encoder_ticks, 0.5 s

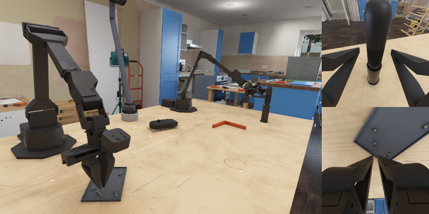R joints -1 12 112 0 44 -1, 470 -475 42, 21 0 -98, -1 100 0, 8. L joints -32 18 106 94 49 61, 580 612 159, 88 -33 -33, -36 -93 0, 60. Camera 836 -689 337, -64 74 -23, 75 66 4
2039,2182,3326,2048,2548,2034,8,1688,2257,3249,3116,2601,2742,60

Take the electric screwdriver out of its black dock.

2039,2182,3326,2048,2548,2034,8,1699,2272,3235,3123,2592,2741,60
